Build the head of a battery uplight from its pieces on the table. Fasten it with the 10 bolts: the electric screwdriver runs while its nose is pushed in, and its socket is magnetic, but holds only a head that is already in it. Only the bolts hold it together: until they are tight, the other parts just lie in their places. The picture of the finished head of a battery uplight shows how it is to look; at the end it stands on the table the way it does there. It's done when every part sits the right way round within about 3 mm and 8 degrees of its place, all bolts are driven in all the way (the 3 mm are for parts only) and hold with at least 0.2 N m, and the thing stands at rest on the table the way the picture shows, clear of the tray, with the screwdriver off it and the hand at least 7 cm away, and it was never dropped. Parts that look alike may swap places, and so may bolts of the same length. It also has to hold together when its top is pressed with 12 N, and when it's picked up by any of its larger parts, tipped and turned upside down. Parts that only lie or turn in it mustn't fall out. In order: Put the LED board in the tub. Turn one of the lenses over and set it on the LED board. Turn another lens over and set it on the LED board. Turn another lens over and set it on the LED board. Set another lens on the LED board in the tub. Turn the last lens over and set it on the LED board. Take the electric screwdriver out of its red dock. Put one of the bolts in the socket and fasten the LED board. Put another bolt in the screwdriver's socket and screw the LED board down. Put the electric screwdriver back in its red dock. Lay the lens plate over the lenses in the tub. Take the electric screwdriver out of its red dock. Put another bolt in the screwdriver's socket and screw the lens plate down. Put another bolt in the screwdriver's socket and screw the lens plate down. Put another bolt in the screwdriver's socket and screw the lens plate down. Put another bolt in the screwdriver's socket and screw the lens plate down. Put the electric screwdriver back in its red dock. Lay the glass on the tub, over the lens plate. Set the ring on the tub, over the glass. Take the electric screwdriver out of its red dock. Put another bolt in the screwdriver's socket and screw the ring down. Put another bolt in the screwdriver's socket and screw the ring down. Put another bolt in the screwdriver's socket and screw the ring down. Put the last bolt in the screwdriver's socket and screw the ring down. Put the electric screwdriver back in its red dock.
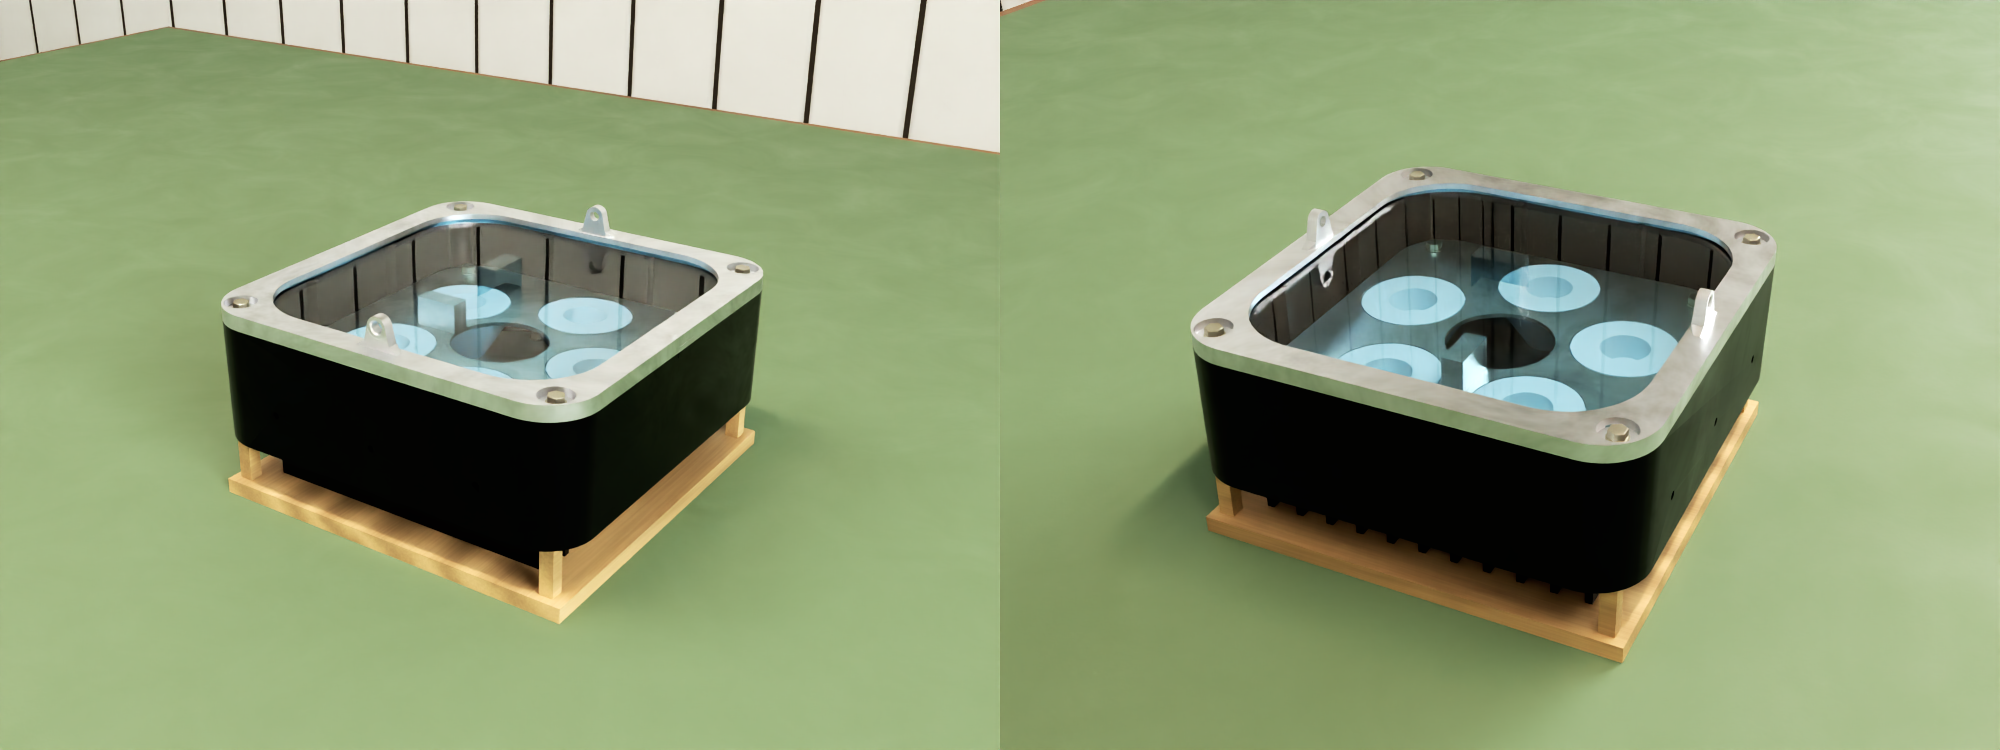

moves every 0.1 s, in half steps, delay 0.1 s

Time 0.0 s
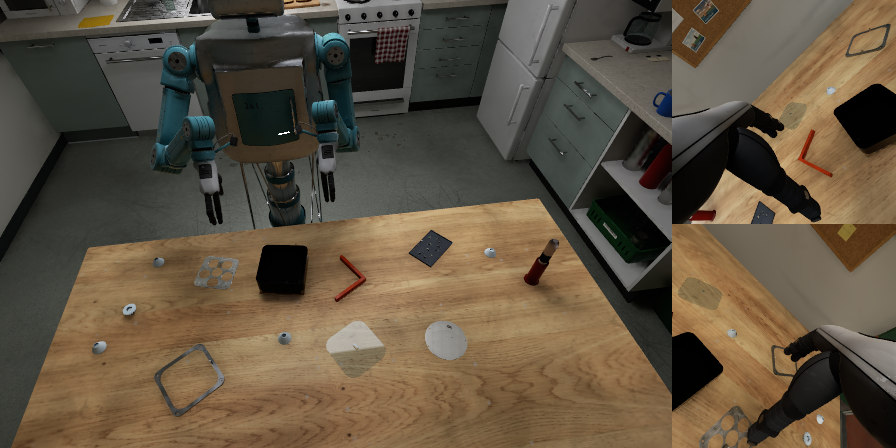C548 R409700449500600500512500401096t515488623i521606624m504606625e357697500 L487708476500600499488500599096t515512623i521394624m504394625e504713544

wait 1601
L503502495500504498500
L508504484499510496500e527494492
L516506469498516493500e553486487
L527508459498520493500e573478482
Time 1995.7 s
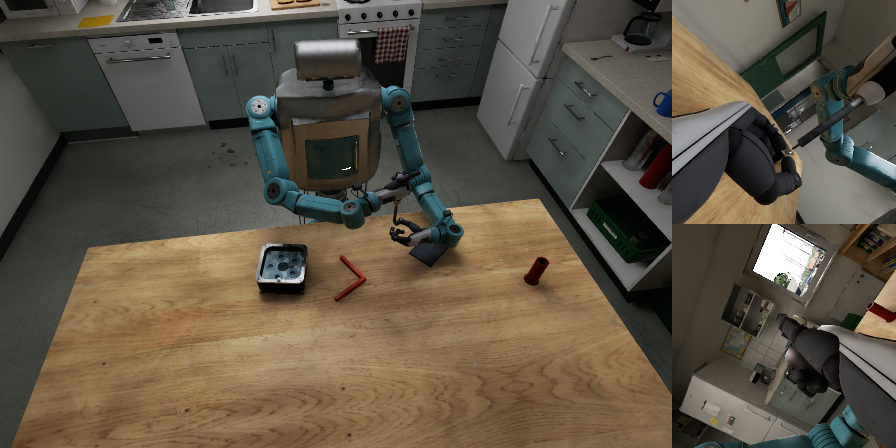C548 R547696483533471590594506468000t566596579i521531568m505532559e448724486 L541750471415482550550503587005t518468607i518439608m506457574e572753535

R498468500 L502514500499500498500
R489468493498504500500 L508516500496498491500
R473478483498510500500 L517508498489494479500
R454492472500516500500 L525500500484490467500
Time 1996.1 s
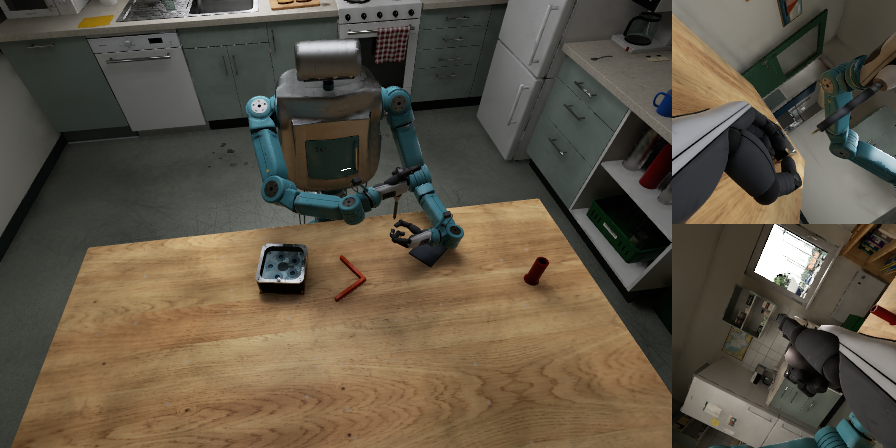C548 R546691482533471590594506467000t566596579i521531568m505532559e446720484 L541752471414485549549503587005t518468607i518439608m506457574e572753534

R434500458500524500500 L535494501478488455500
R422502451500530502500 L539488502476486448500
R414502449500530502500 L537486501476486448500
R416500450498530500500e406508511 L532486502479486447500
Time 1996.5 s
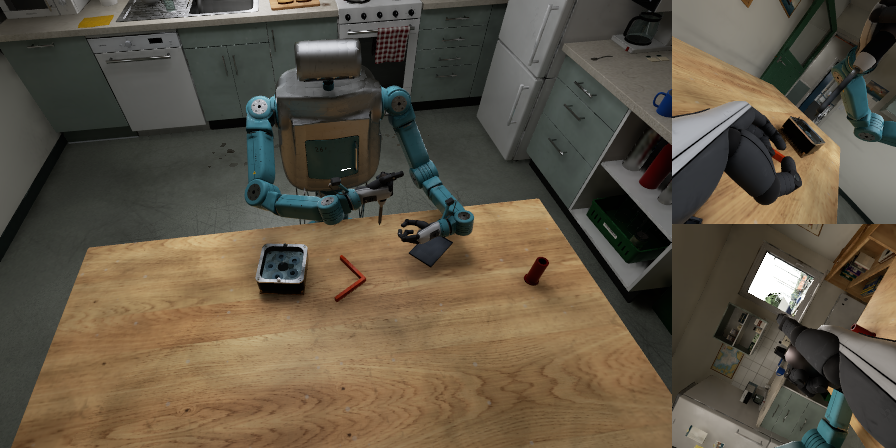C548 R533690474549471582587506451000t566596579i521531568m505532559e430724483 L548753470411520541542502591005t518468607i518439608m506457574e580752539

R420500449498530500500 L532488502481486446500
R422502449500530500500 L535490501481486446500
R420504449500530500500 L533490500481488446500
R420504451500530502500 L531488500483488446500
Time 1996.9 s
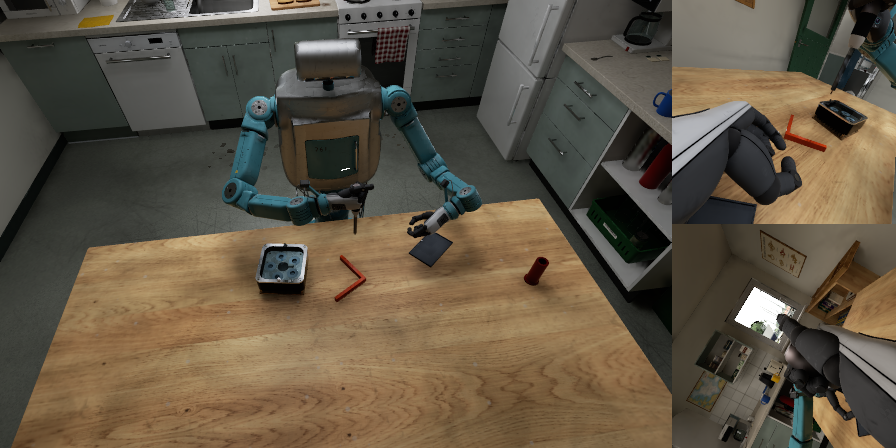C548 R516690462567471569573506432000t566596579i521531568m505532559e411726487 L556752470424559526533501594005t518468607i518439608m506457574e589749545

R419506452500530502500e429494527 L529492501485486447500
R423514455500524500500 L529494501487486445500
R427526454500516500500 L531494500488488443500
R431538453500510500500 L532494498490488444500
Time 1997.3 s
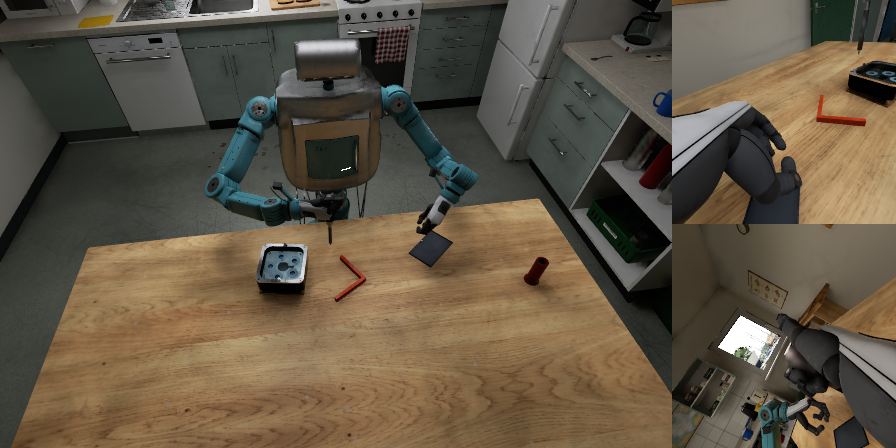C548 R499692452580472553557507418000t566596579i521531568m505532559e396726493 L564751469453588511524501597005t518468607i518439608m506457574e597744549

R433546454e497526520 L529494499491488446500
R437552457 L523494500492490452500
R443552458 L517498498494492466500
R451548467 L511498499497496481500
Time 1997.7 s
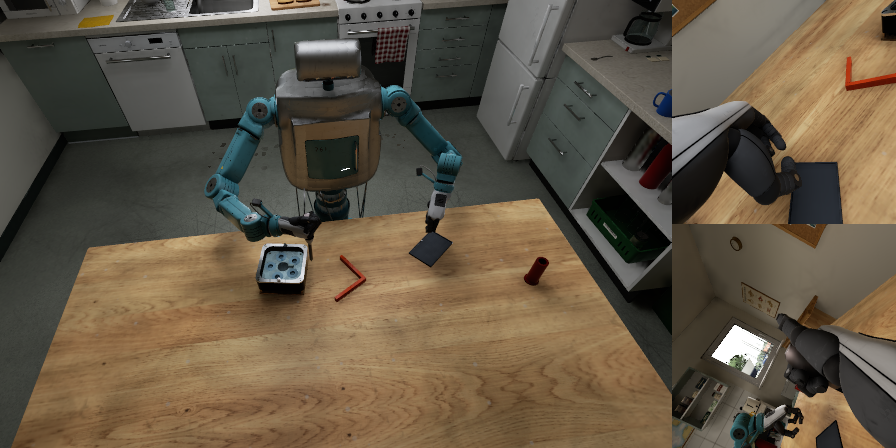C548 R484702442582472549553507415000t566596579i521531568m505532559e394731498 L571751468491600501516501599005t518468607i518439608m506457574e602740549

R467548477 L504498499500498492500
R481542487 L500500500
R491528494 L500502500500500500500
R498516500
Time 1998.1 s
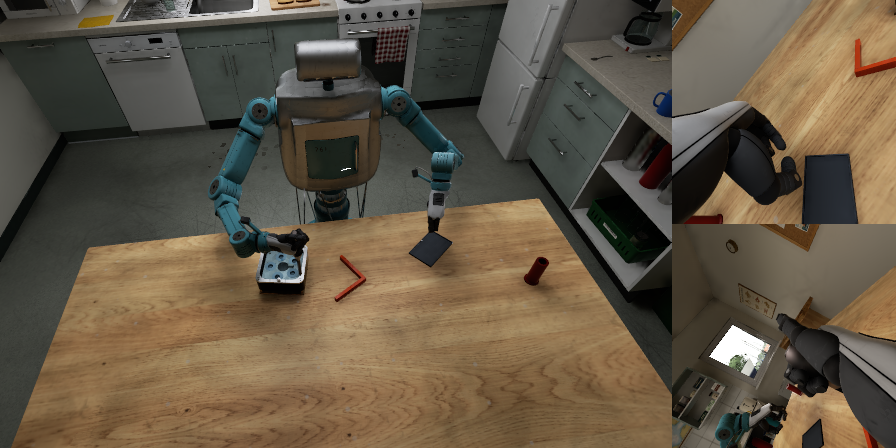C548 R476713436582471549553507416000t566596579i521531568m505532559e396733499 L573751468500600500513500599005t518468607i518439608m506457574e602739548

R502506500
hold
hold
hold
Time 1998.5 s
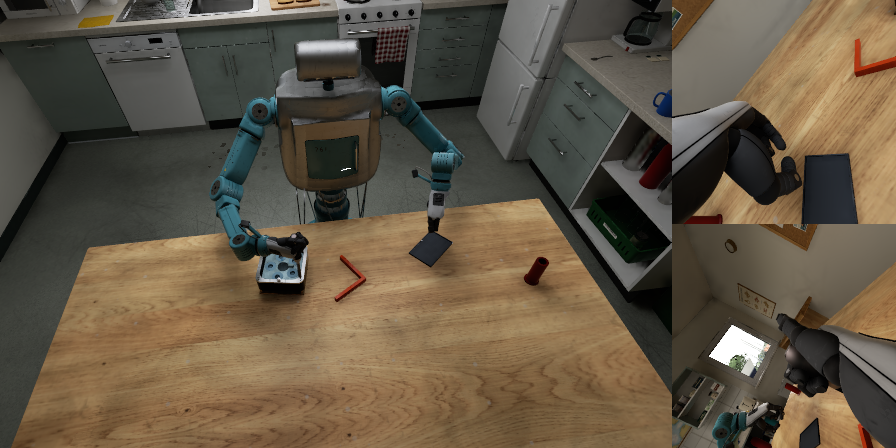C548 R476715436582471549553507416000t566596579i521531568m505532559e397734499 L573751468500600500513500599005t518468607i518439608m506457574e602739549

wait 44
R499500498
R498502493
R500502492
R500502494
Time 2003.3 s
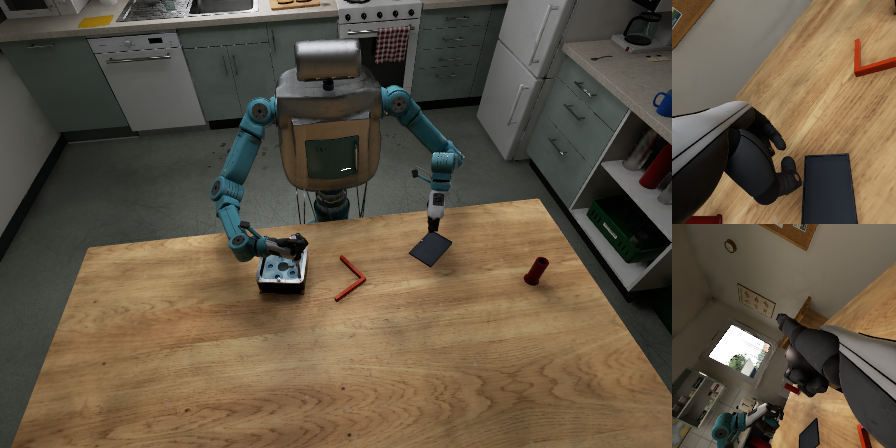C548 R475715435582471549553507416000t566596579i521531568m505532559e397734499 L573751468500600500513500599005t518468607i518439608m506457574e602739549

hold
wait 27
R502500500
R501502502
R500502500500500502500
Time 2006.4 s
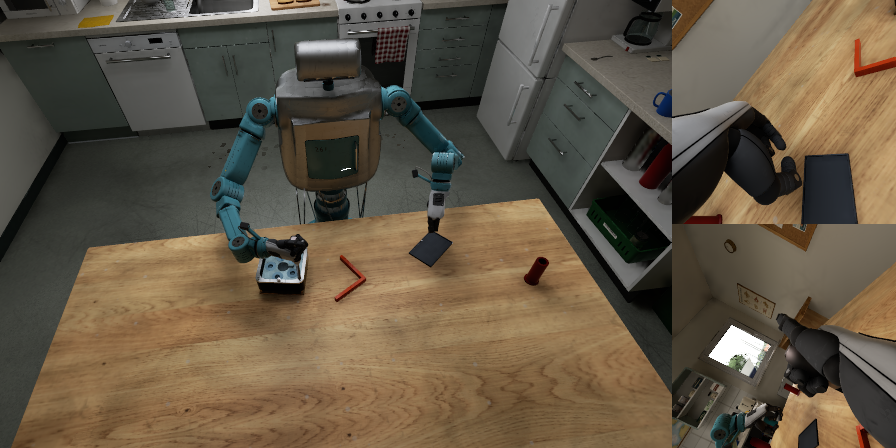C548 R475715434582471549553507416000t566596579i521531568m505532559e398734498 L573751468500600500513500599005t518468607i518439608m506457574e602739549

hold
R500500500
R501500502
R500500502
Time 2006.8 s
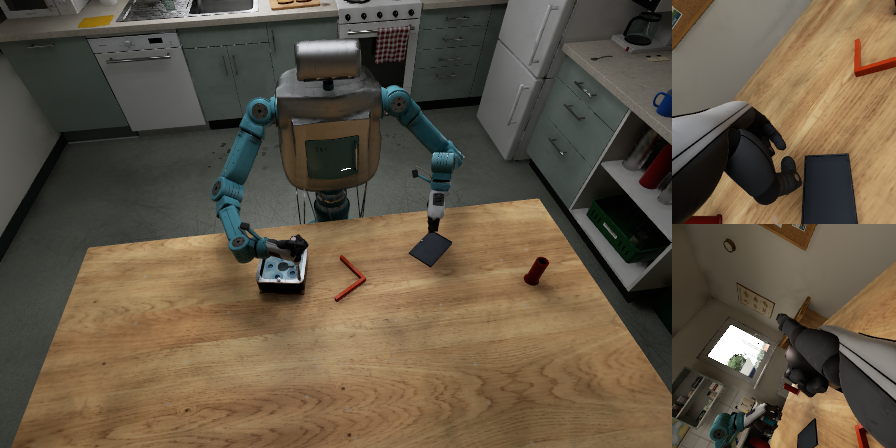C548 R476716434582472549553507416000t566596579i521531568m505532559e398734498 L573751468500600500513500599005t518468607i518439608m506457574e602739549

hold
R499500498
R500500498
R504500501
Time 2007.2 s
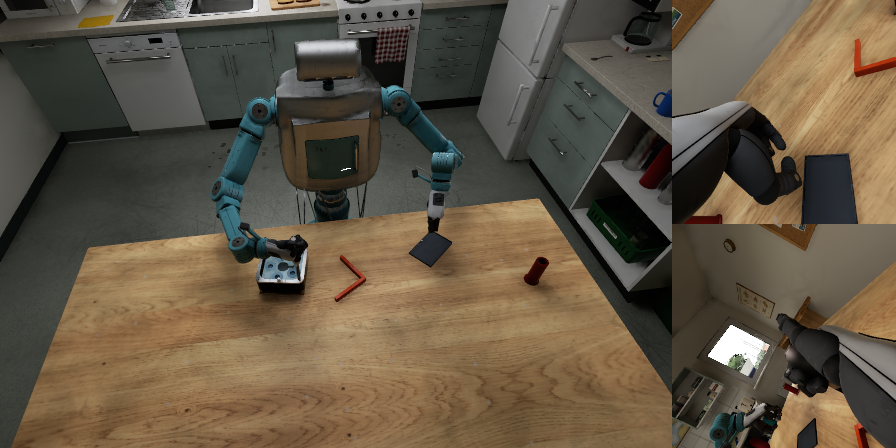C548 R475716434582472549553507416000t566596579i521531568m505532559e398734498 L573751468500600500513500599005t518468607i518439608m506457574e602739549

hold
hold
R500502500
hold
R498504500
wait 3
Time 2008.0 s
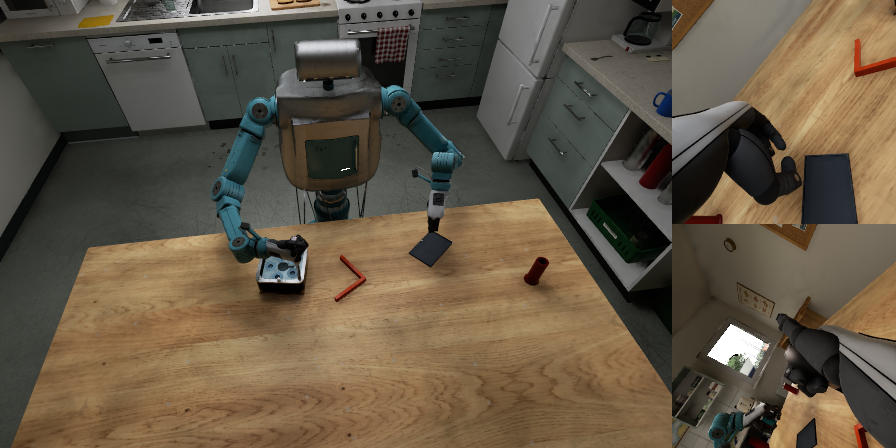C548 R476716434582473550553507416000t566596579i521531568m505532559e398734498 L573751468500600500513500599005t518468607i518439608m506457574e602739549

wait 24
R500500500
R500496500
R500494500
R502492500
hold
hold
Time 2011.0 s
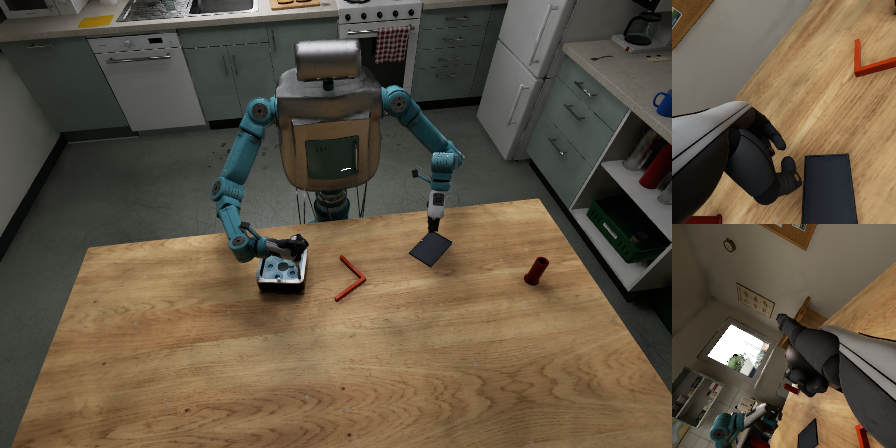C548 R476715434582472549553507416000t566596579i521531568m505532559e398734498 L573751468500600500513500599005t518468607i518439608m506457574e602739549

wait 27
R500500502
R498504500
R498504500
R500502500
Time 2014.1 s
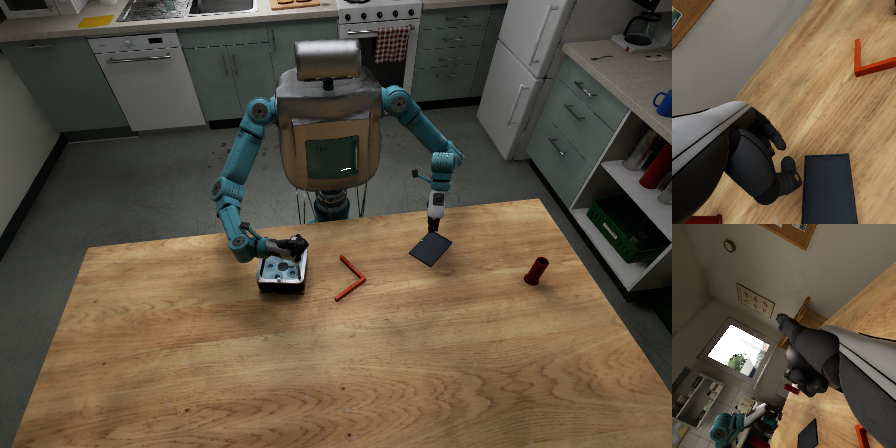C548 R476716434582472549553507416000t566596579i521531568m505532559e398734498 L573751468500600500513500599005t518468607i518439608m506457574e602739549

R502502500
R502500500
hold
R500498502
hold
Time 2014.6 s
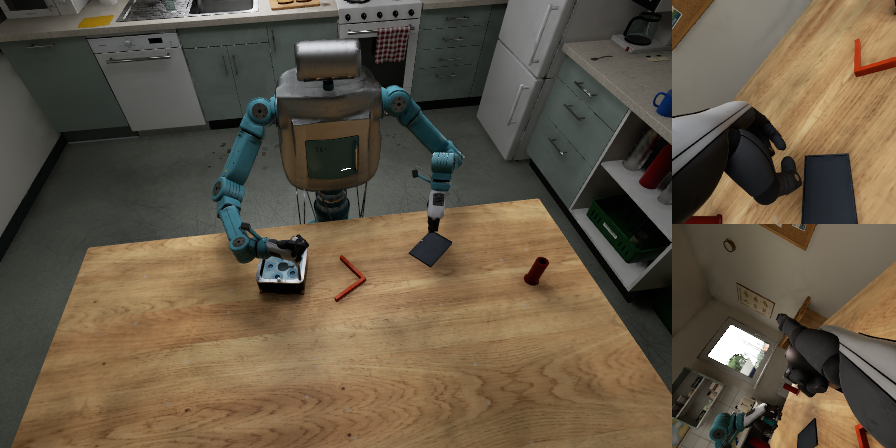C548 R476716434582472549553507416000t566596579i521531568m505532559e398734498 L573751468500600500513500599005t518468607i518439608m506457574e602739549

R498500501
R498500500
R499500498
hold
R502498500
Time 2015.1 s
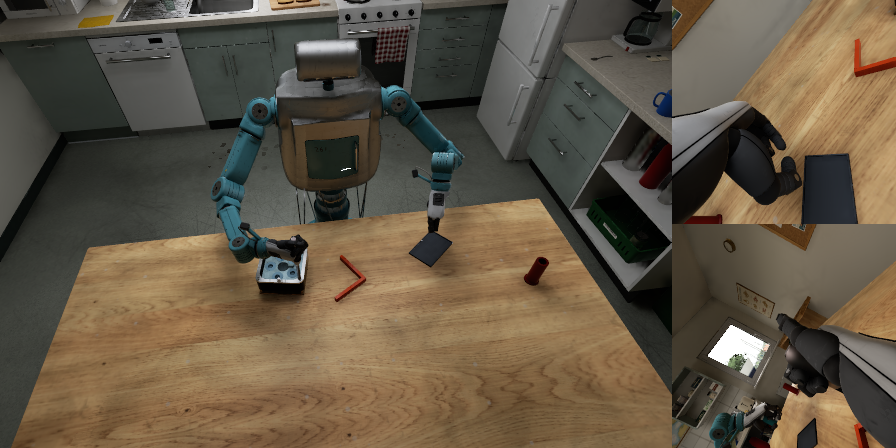C548 R475716434582472549553507416000t566596579i521531568m505532559e398734498 L573751468500600500513500599005t518468607i518439608m506457574e602739549

R501500502
hold
hold
R500500500
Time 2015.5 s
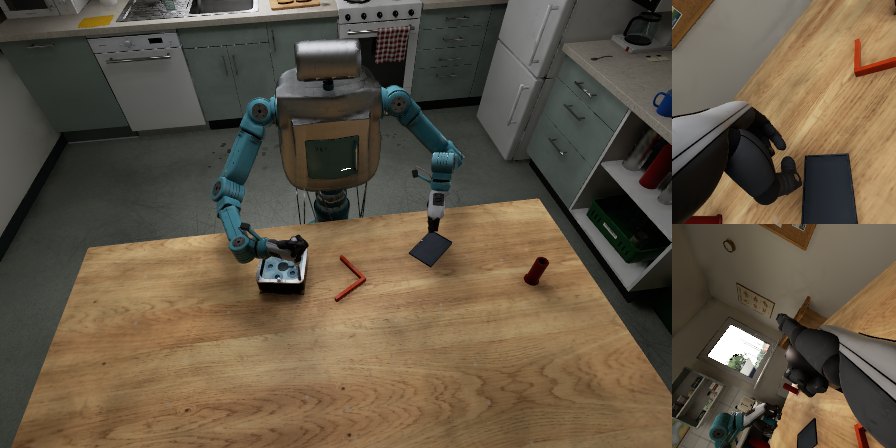C548 R476717434582472549553507416000t566596579i521531568m505532559e398734498 L573751468500600500513500599005t518468607i518439608m506457574e602739549

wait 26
R500500500
R500502500
R500502500
R500502500
hold
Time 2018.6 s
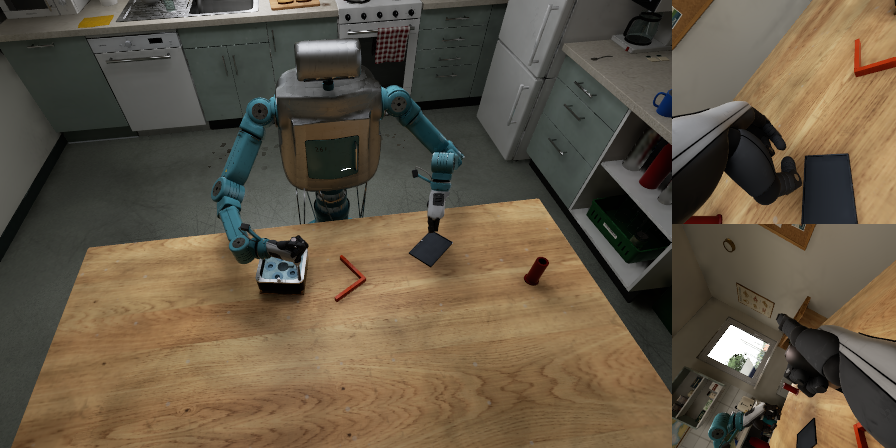C548 R476717434582472549553507416000t566596579i521531568m505532559e399734498 L573751468500600500513500599005t518468607i518439608m506457574e602739549

R501502502
Re509510504
R500500500
hold
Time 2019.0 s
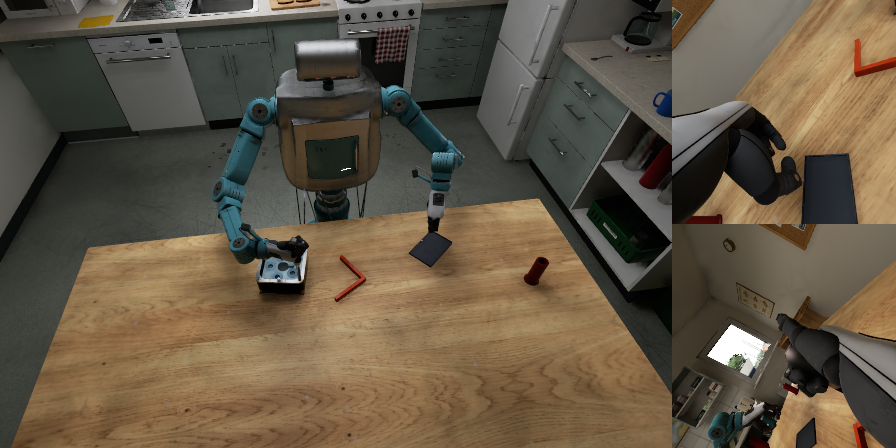C548 R476717435582472549553507416000t566596579i521531568m505532559e399735499 L573751468500600500513500599005t518468607i518439608m506457574e602739549

R500500498
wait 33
R498498500
R500498500
hold
R502500500
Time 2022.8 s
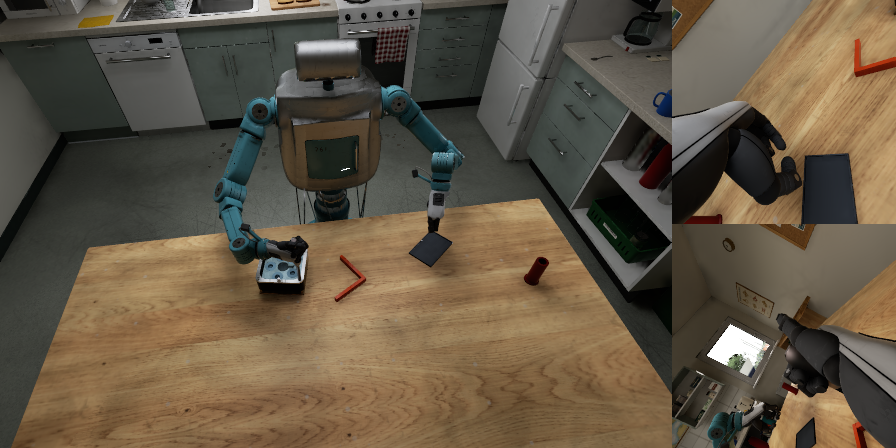C548 R476717434582472549553507416000t566596579i521531568m505532559e400736499 L573751468500600500513500599005t518468607i518439608m506457574e602739549

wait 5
R498500500
hold
R500502500
hold
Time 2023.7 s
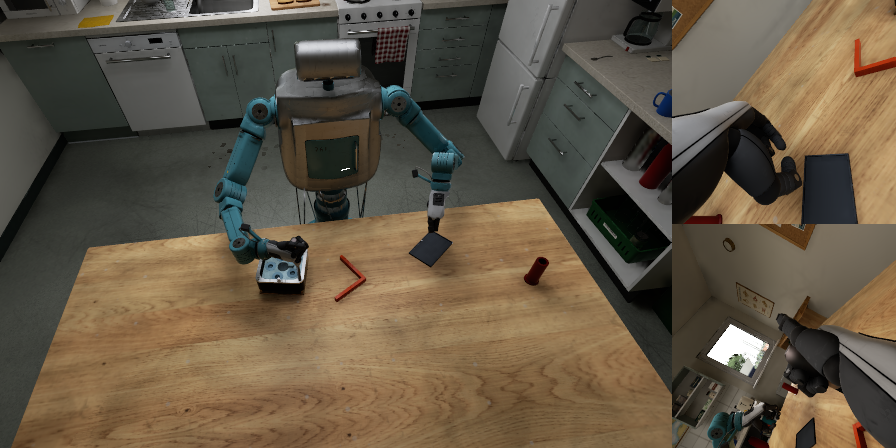C548 R476717434582472549553507416000t566596579i521531568m505532559e400736499 L573751468500600500513500599005t518468607i518439608m506457574e602739549

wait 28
R500500500
R500498500
hold
R498498500
hold
R502498500
hold
hold
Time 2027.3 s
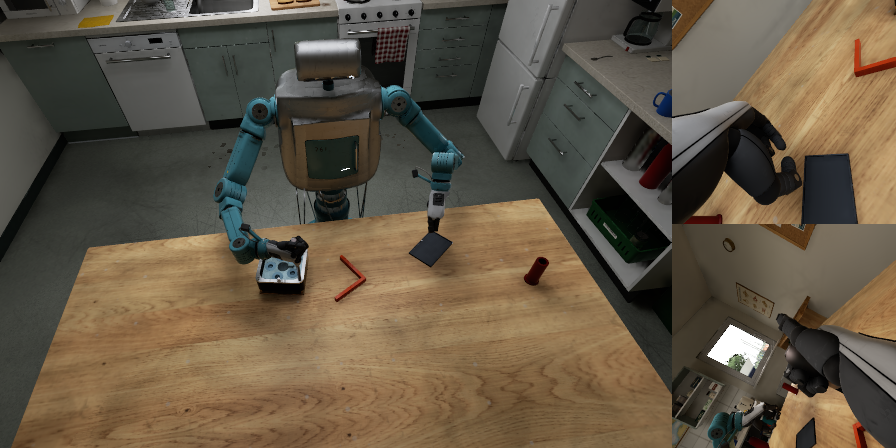C548 R476717434582472549553507416000t566596579i521531568m505532559e400736499 L573751468500600500513500599005t518468607i518439608m506457574e602739549

R500498502
R498498501
R498500500
R500500498
R502500499
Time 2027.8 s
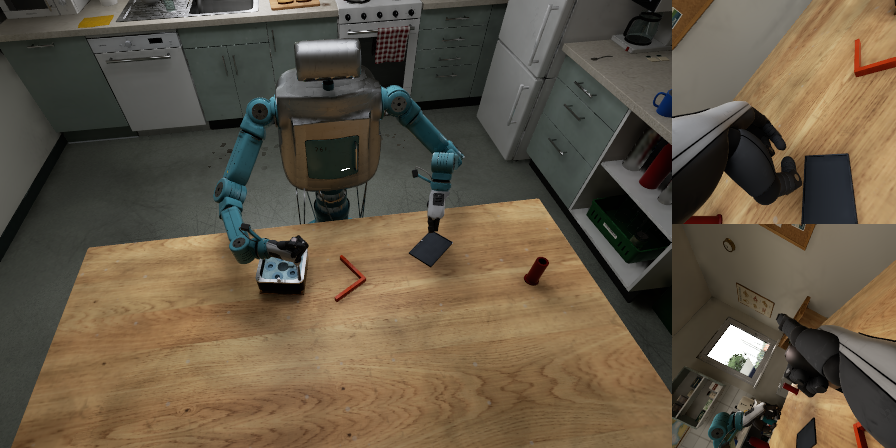C548 R476717434582472549553507416000t566596579i521531568m505532559e400736499 L573751468500600500513500599005t518468607i518439608m506457574e602739549

R504500499
hold
R500500500
R498500501
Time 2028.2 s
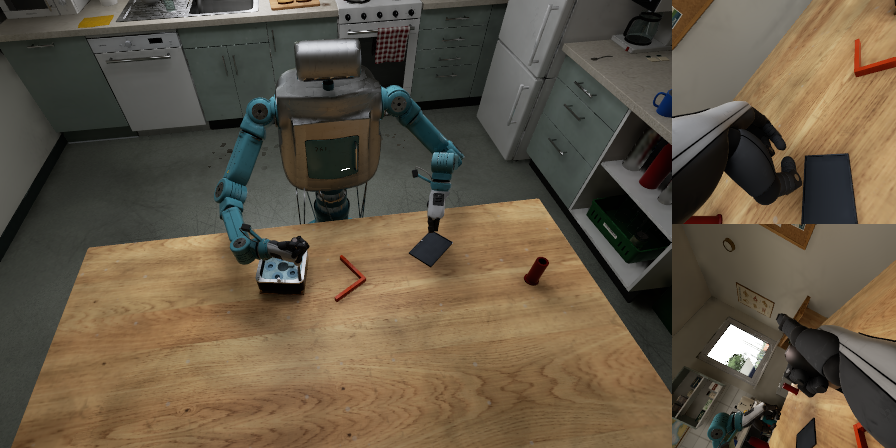C548 R476717434582472549553507416000t566596579i521531568m505532559e400736499 L573751468500600500513500599005t518468607i518439608m506457574e602739549

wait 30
R500500500
hold
hold
hold
hold
hold
hold
hold
hold
hold
hold
hold
hold
hold
hold
hold
hold
hold
hold
hold
hold
hold
hold
hold
hold
hold
hold
hold
hold
hold
R500502500
R502502500
R502504500
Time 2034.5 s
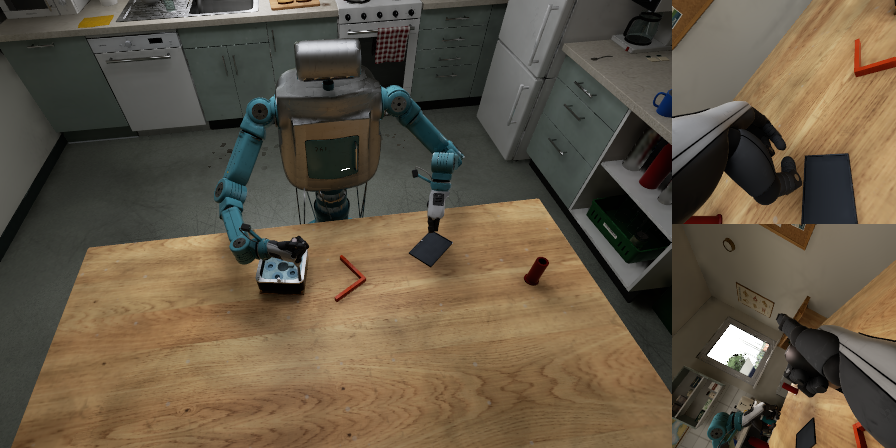C548 R476718434582472549553507416000t566596579i521531568m505532559e400736499 L573751468500600500513500599005t518468607i518439608m506457574e602739549

R502506500
R502508500
hold
R500510500
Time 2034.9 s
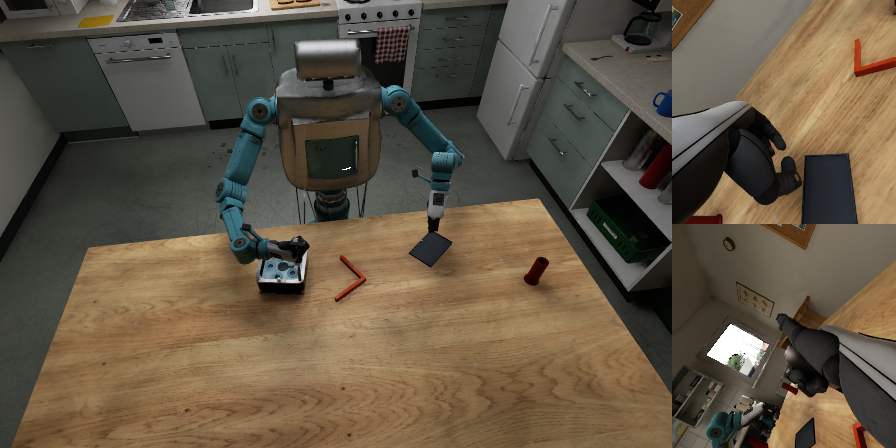C548 R476718435582473550553507416000t566596579i521531568m505532559e400736499 L573751468500600499513501599005t518468607i518439608m506457574e602739549

R500510500
R502510500
R500510500
R500510500
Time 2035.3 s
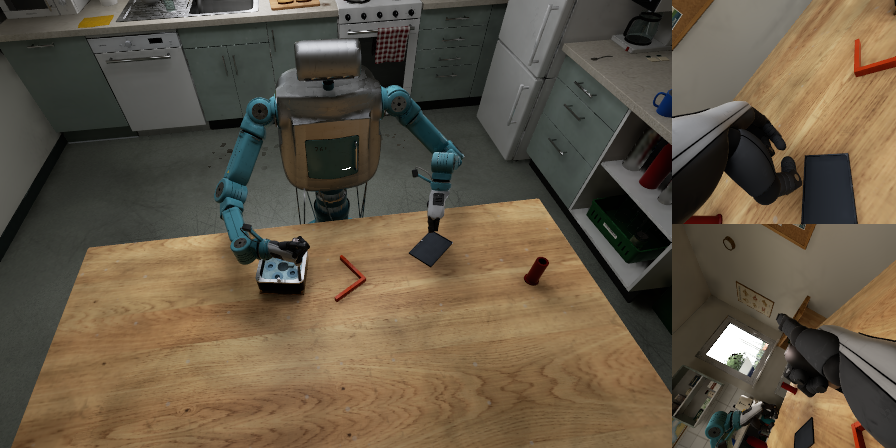C548 R477718435582473550553507416000t566595579i521531568m505532559e401736499 L573751468500600499513501599005t518468607i518439608m506457574e602739549

hold
R498510500
hold
hold
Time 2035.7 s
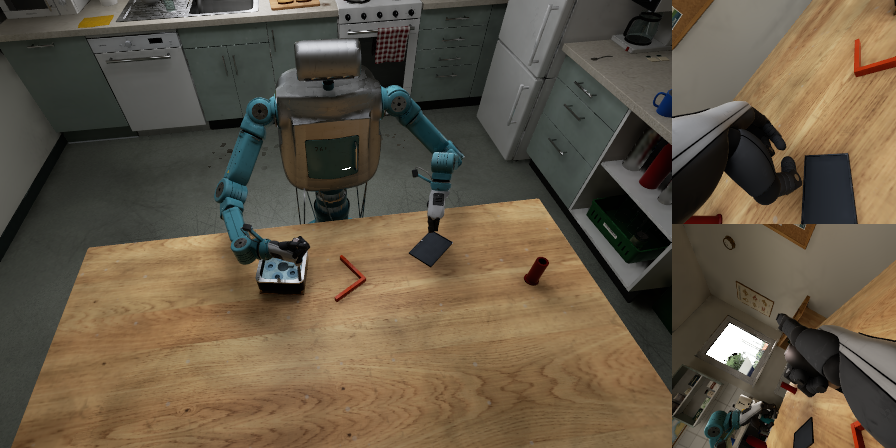C548 R477719435583473550553507416000t566595579i521531568m505532559e401736499 L573751468500600499513501599005t518468607i518439608m506457574e602739549

hold
hold
hold
hold
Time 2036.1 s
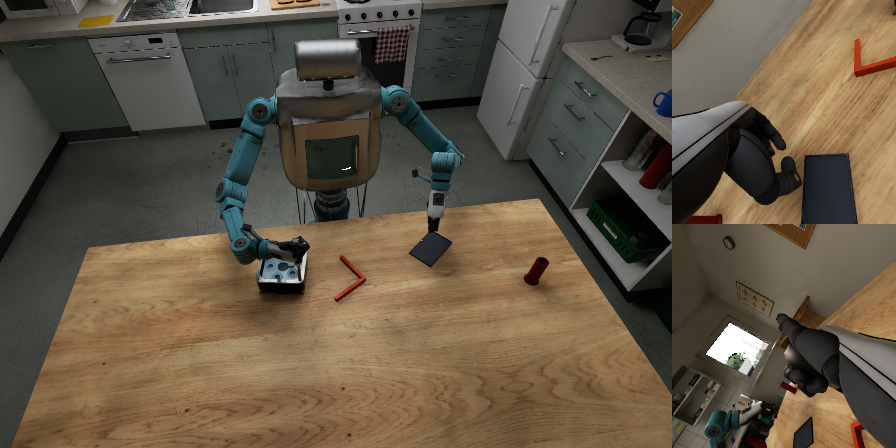C548 R476719435583473550553507416000t566595579i521531568m505532559e401736499 L573751468500600499513501599005t518468607i518439608m506457574e602739549

R500510500
hold
hold
hold
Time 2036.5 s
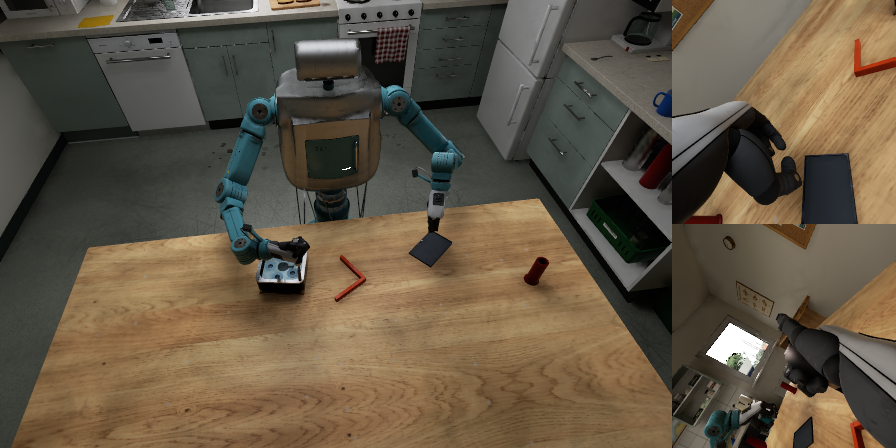C548 R476719435583473550553507416000t566595579i521531568m505532559e401736499 L573751468500600499513501599005t518468607i518439608m506457574e602739549

hold
R500508498
hold
hold
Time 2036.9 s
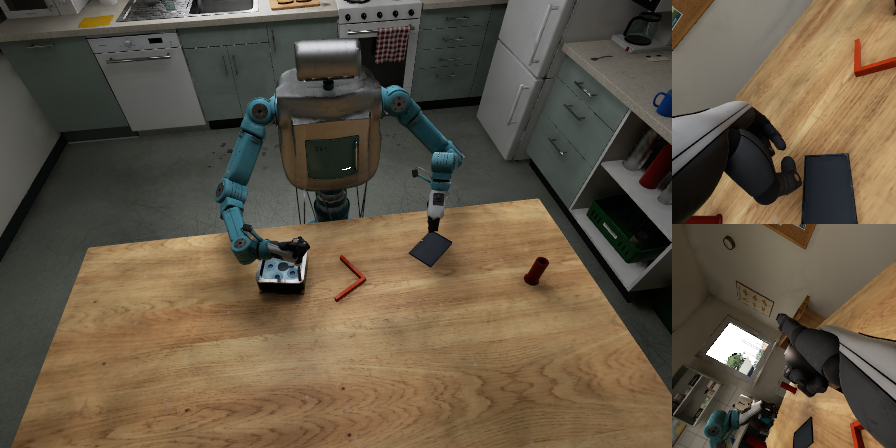C548 R476719435583473550553507416000t566595579i521531568m505532559e401736499 L573751468500600499513501599005t518468607i518439608m506457574e602739549

R498510500
hold
hold
hold
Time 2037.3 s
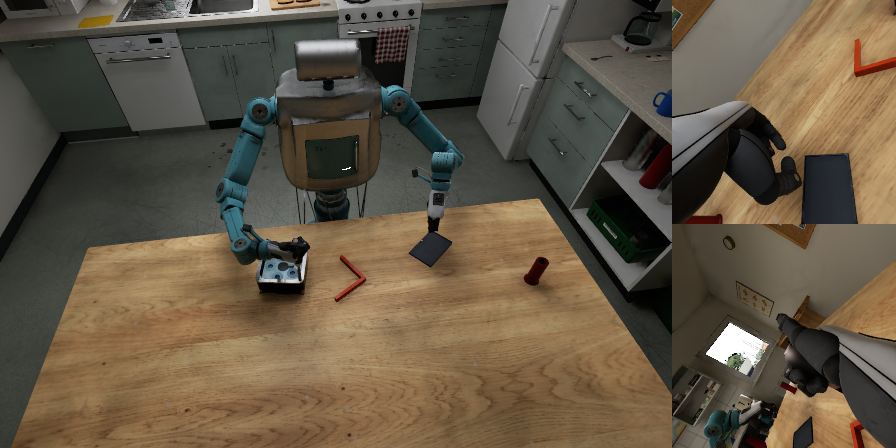C548 R476719435583473550553507416000t566595579i521531568m505532559e401736499 L573751468500600499513501599005t518468607i518439608m506457574e602739549

hold
hold
hold
hold
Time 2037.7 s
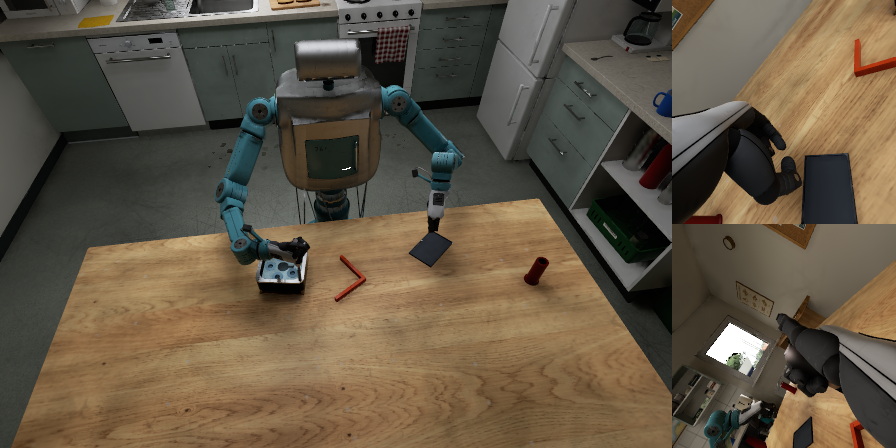C548 R476719435583473550553507416000t566595579i521531568m505532559e401736499 L573751468500600499513501599005t518468607i518439608m506457574e602739549

hold
hold
R500510500
hold
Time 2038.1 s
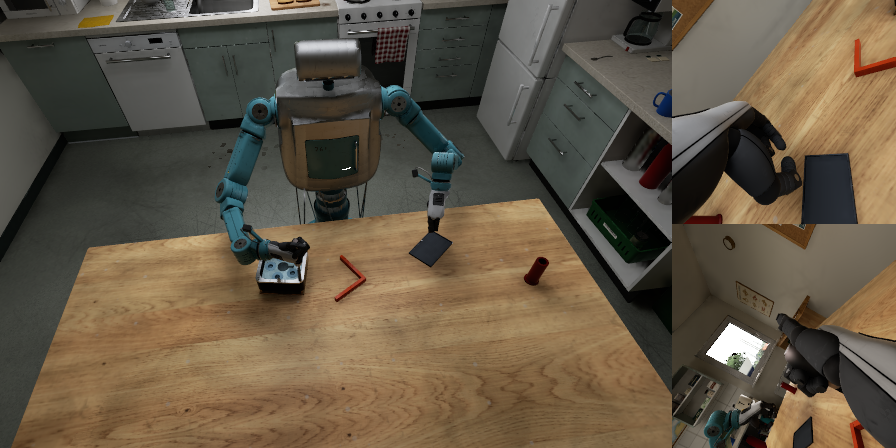C548 R476719435583473550553507416000t566595579i521531568m505532559e401736499 L573751468500600499513501599005t518468607i518439608m506457574e602739549

hold
hold
hold
R500510498
